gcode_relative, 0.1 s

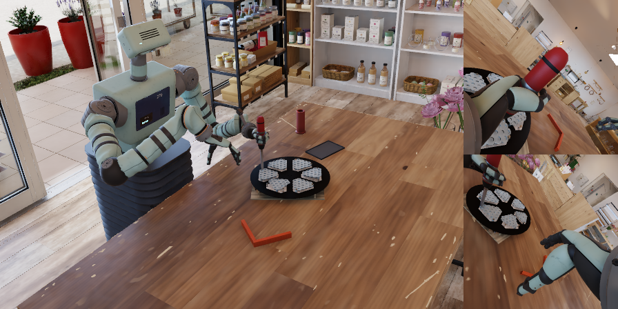R 541 -100 216, 1 0 -100, 82 57 1, 81, tips 13 -11 103, 18 87 105, 3 89 105. L 527 130 180, 43 -90 1, -90 -43 9, 0, tips 29 -53 87, 17 -31 59, 4 -30 58. Base. Camera 1442 -1170 1007, -55 68 -48, 80 60 -7

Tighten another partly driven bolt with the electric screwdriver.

T2 G91 G1 X0.5 Y0.4 Z2.0
